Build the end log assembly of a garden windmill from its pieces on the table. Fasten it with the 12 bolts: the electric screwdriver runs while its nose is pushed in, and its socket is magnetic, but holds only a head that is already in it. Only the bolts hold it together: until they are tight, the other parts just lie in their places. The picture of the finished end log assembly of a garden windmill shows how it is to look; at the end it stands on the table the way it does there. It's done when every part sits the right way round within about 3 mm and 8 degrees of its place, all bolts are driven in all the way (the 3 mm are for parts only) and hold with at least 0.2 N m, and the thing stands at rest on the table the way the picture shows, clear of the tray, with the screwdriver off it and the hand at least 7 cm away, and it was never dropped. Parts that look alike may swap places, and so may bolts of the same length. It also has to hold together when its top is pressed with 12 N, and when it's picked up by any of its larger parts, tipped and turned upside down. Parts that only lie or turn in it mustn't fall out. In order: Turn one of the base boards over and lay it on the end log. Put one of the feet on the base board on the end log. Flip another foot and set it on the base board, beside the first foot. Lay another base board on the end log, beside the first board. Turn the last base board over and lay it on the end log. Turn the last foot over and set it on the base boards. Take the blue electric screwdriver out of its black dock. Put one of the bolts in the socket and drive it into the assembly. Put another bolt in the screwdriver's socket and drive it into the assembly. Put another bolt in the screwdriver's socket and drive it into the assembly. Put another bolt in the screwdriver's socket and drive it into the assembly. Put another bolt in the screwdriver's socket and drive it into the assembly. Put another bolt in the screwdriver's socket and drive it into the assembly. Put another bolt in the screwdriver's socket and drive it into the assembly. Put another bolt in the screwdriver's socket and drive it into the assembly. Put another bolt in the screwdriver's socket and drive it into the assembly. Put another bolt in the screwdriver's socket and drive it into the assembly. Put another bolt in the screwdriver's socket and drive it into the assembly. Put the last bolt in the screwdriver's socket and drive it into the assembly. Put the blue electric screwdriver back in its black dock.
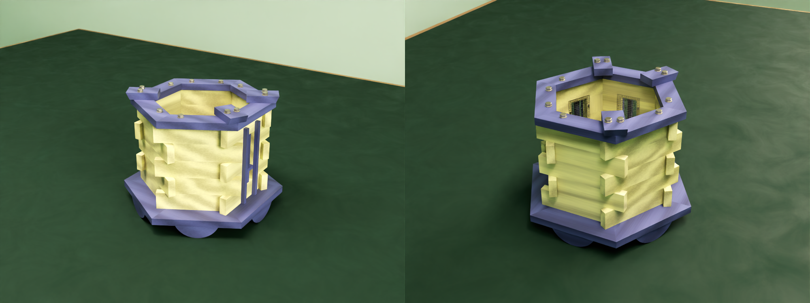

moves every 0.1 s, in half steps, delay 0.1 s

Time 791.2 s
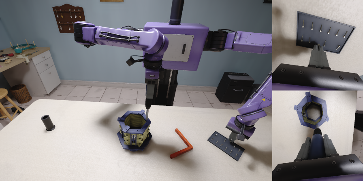C534 R516583369498600501509500600035e443527409 L627645358509599511431498573002e668536393

L439456501507426507500
L435456500509420507500
L435458500513418506500
L435460500515416506500
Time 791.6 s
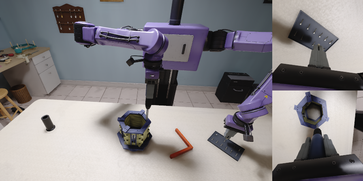C534 R516583369498600501508500600035e443528409 L617639358500599516408493538002e666533392

L433462500517416505500e480484485
L431462500518418503500
L429464501522418499500
L429464501524420500500
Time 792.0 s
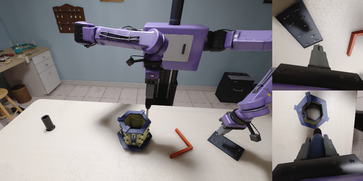C534 R516583369498600501509500600035e443528409 L606632358488597522401490491002e663529390

L429464503527420498500
L429464501527420496500
L427466501529420494500e468484483
R502504500 L427468501531422495500
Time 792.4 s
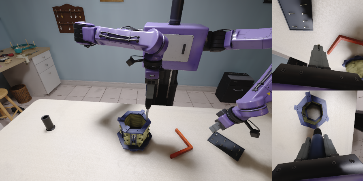C534 R516583369498600501509500600035e443528409 L594626359478593529416496446002e658525386

L429470501533424495500
L431470500535424493500
L431474500538426492500
L431478502542426490500
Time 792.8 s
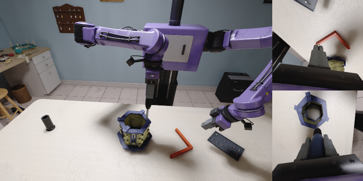C534 R516583369497600501508500600035e443528409 L583621359467588534447513416002e652523383

R500506500 L431480502542428488500
L433480500544428489500
L434476498547430487500
R500504498 L433476500548432487500
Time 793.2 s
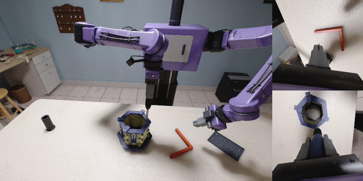C534 R516583369498600501508500600035e443528409 L571617359458582539487537408002e645522380

L433476500551434485500
R500504500 L433480502551436483500
L433484500553438484500
L433486500555438482500
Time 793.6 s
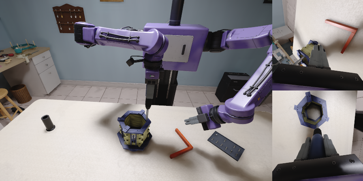C534 R516583369498600501508499600035e443528409 L560614359449574544524561425002e638521377

L433486500557440482500
L433488500560442481500
L435488502560444481500
L435488502562446479500
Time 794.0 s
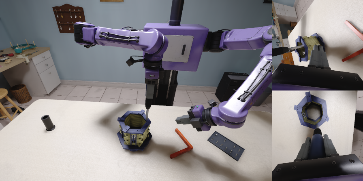C534 R516583369498600501508500600035e443528409 L549612358440565548552576461002e631523374

R502506500 L435490500562448479500
L434490498564450479500
R500506500 L432494494566452478500
L432496494568454478500
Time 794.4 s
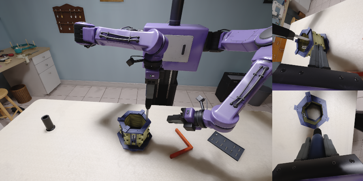C534 R516583369498600501508500600035e443528409 L538610358433555551566575507002e624526372

L430498495570458476500
R500506500 L430500497570460476500
L429498499570462476500
L433500500570464476500
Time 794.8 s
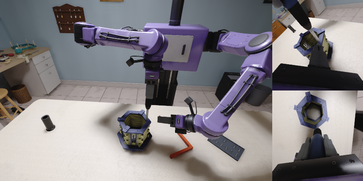C534 R516583369498600501508499600035e443528409 L527610357427543553568553550002e616532370

L436500498570466476500
L438504497568470476500
L446512498560476479500
L458522498549482483500
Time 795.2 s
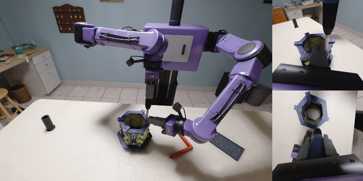C534 R516583369498600501508500600035e443528409 L516610357422532555561518577002e609539370

L476532500530488490500
L488536500517492494500
R502506500 L496532499
R502508500 L500528500
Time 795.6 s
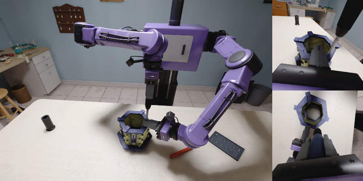C534 R516583369498600501509500600035e443528409 L512615357420526554556500583002e604547370

R500510500 L500518498
R500510500 L500514498
L500510498
hold
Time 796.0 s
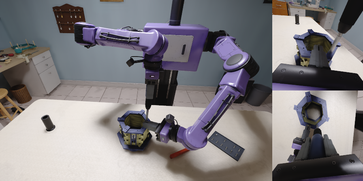C534 R516584369498600500508500600035e443528409 L511618357420525554556500583002e603550371

hold
hold
hold
R500508498
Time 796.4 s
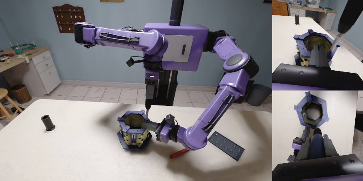C534 R516584369498600500508500600035e443528409 L511618357420525554556500583002e603550371

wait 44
R500502500
R500496500
R500480500
R500466500
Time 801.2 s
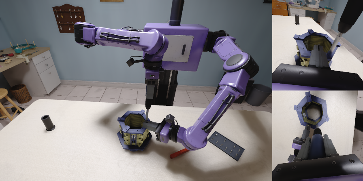C534 R516583369497600500508500600035e443528409 L511618357420525554556500583002e603550371

R500448500 L500506498
R498442500 L502500498
R498452498 L505488497498498498500
R501464494 L509474491498496500500
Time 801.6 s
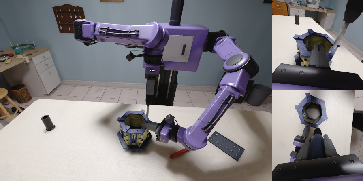C534 R516577369498600501508499600035e443525410 L511618357420525554556500583002e603550371

R510472485 L521462481499492504500
R518470474 L533462471501488506500
R527466456 L549478459505484507500
R536466439 L558498452505480509500
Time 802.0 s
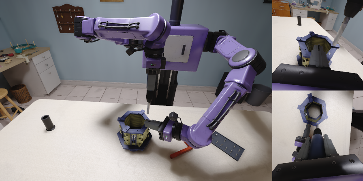C534 R517571367498600501508499600035e445522409 L514613354418525551553500585002e607545370

R544478424 L556520452505480509500
R547494418 L546534461503482509500
R542512421 L530534474503488505500
R533522432498500498500 L519526483
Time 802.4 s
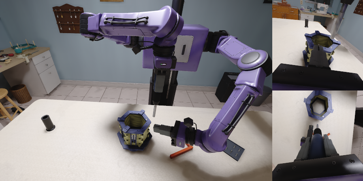C534 R523567356498600502508499600035e455519403 L523614347412520542543500590002e615548370

R522524451
R511520469 L503506496500498500500
R504512484
hold
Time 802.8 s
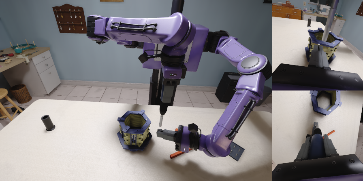C534 R528571346499600501508499600035e462521398 L526618344410519540540500591002e616551370

hold
hold
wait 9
R496502501
R490506502
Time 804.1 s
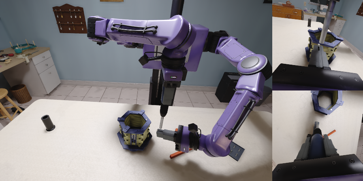C534 R528572345499600501508499600035e463522397 L526618344410518539540500592002e616551370

R486512502
R486516502
R492518501
R498516502 L500498500
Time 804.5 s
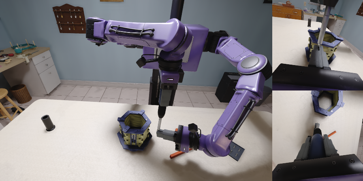C534 R526574346499600501508499600035e461523398 L525618345410518539540500592002e616551370

R500514502
R500514502
R500514502 L500496502501500506500
R498512502 L498496502506500513500
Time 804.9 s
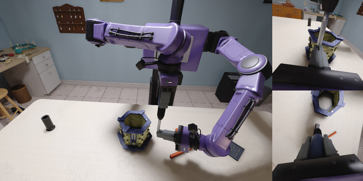C534 R526576346499600501508499600035e460524398 L526618345410519539540500592002e616551370

L498496502509500520500
L498494500509500524500
R500500502 L498496502507500517500
R499496504
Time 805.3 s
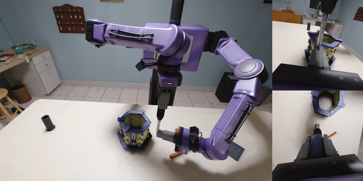C534 R526577346499600501508499600035e460524398 L525618345409509540540500591002e616556371

L498496502501500504505
hold
R500500502
hold
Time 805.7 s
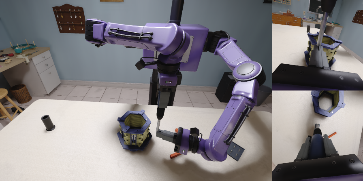C534 R525577346499600500508500600035e460524398 L525618345409506540540501591002e616559371

hold
R502500502502500500500
R502500502
hold
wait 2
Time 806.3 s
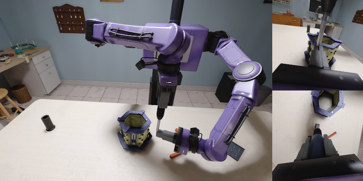C534 R525577346499600501508500600035e460524398 L525618345409506540541501591002e616559371

hold
R500500502
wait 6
L500498500502500502514
R500498502 L500498500502500502509
R500496502
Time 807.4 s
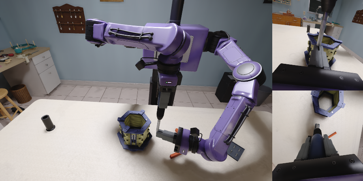C534 R525577346499600501508499600035e460524398 L525618345409506540540501591015e616559371

R502492502 L502502500500498500500
R502488502
R502484502 L508500499
R500478502 L515498496
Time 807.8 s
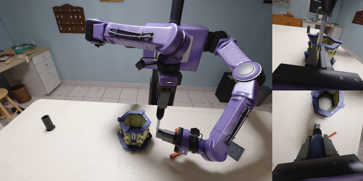C534 R525576346499600501508499600035e460524398 L525618345409505540540500592011e616559371

R497474508 L531502493492500499500
R491470517 L548508491483502495500
R481478533 L563516495463502492500
R468490550 L574522503445504490500
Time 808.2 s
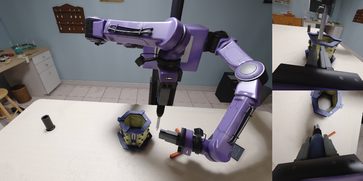C534 R525573347499600501508499600035e460522399 L529618344408507540540503592011e618558371

R460504563 L583532513429508487500
R457512570 L586538519420512484500
R464520561 L588540519416518481500
R473524546 L590540520416522479500
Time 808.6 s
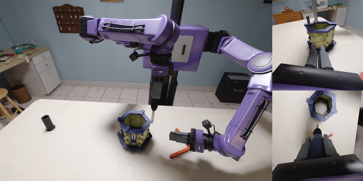C534 R519573356499600501508499600035e451522404 L542623345411527536544532584011e628548371

R486522526 L593538516416528477500
R494516513500500500500 L595538514419534476503
R499510506 L597538515421538474500
L599538517423542472496
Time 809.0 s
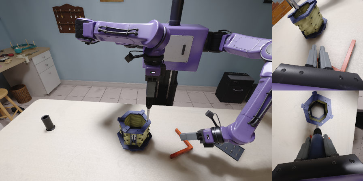C534 R516576362499600501508499600035e446524408 L557629348420554528559559554014e636536373

L598538519428546471500
L598538519430550469500
L597536517434554468500
L595534514439556464500
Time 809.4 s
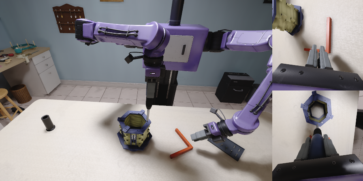C534 R516577362499600501509499600035e446525408 L573635351437575518577563510009e641527377

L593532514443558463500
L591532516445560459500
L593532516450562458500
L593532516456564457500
